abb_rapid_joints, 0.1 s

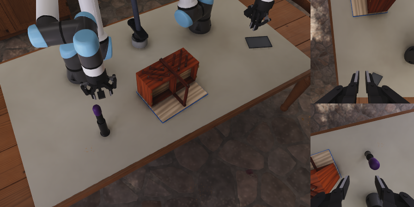R joints -17 -13 109 96 89 -5, 474 -403 299, 0 1 -100, -21 -98 -1, 58. L joints -15 -13 105 93 90 75, 477 392 322, 0 1 -100, -100 0 0, 14. Camera 1093 -509 1119, -48 27 -83, 49 87 0
T_ROB_R: MoveAbsJ [-17.1,-13.4,109.0,95.9,89.3,-4.9], vmax, fine, tool0;
T_ROB_R: g_MoveTo 58.0;
T_ROB_L: MoveAbsJ [-14.9,-13.0,105.3,92.5,89.8,75.0], vmax, fine, tool0;
T_ROB_L: g_MoveTo 14.0;

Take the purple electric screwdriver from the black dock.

T_ROB_R: MoveAbsJ [-20.9,-13.0,109.8,97.5,89.8,-17.9], vmax, fine, tool0;
